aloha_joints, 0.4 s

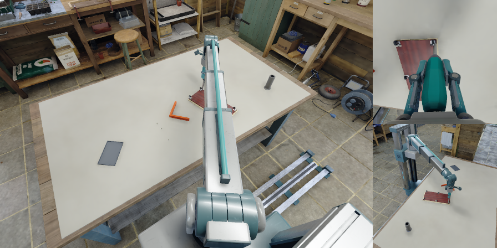R joints 35 88 215 215 3 -87 -50, 784 -507 148, 4 4 -100, 25 -97 -3, 28. Torso joints 680. Base. Camera 17 130 902, 51 -33 -79, -54 -84 0
[0.619, 1.532, 0.215, 0.215, 0.060, -1.515, -0.877, 0.29, 0.680, 0.000, 0.000, 0.000]

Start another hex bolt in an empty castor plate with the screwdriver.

[0.619, 1.532, 0.215, 0.215, 0.059, -1.514, -0.876, 0.00, 0.680, 0.000, 0.000, 0.000]
